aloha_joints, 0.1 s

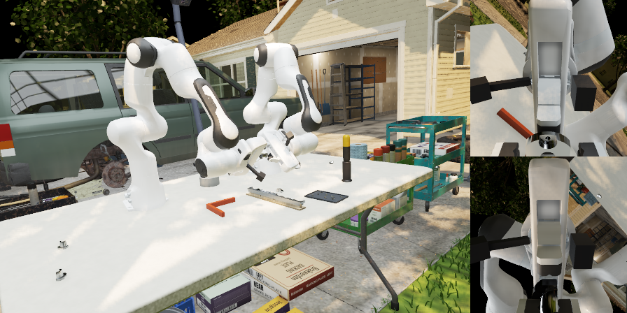R joints 6 15 15 145 109 79 -27, 433 -22 203, 2 100 -1, -71 1 -71, 11. L joints 13 15 10 144 110 79 -116, 433 8 203, -1 -100 -1, -70 0 71, 42. Camera 1389 -882 447, -78 60 -19, 62 78 -8
[0.230, 0.264, 0.170, 2.516, 1.916, 1.385, -2.024, 0.53, 0.102, 0.256, 0.268, 2.539, 1.900, 1.382, -0.471, 0.14]

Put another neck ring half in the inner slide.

[0.230, 0.264, 0.170, 2.516, 1.916, 1.386, -2.023, 0.47, 0.102, 0.256, 0.268, 2.539, 1.900, 1.382, -0.470, 0.10]
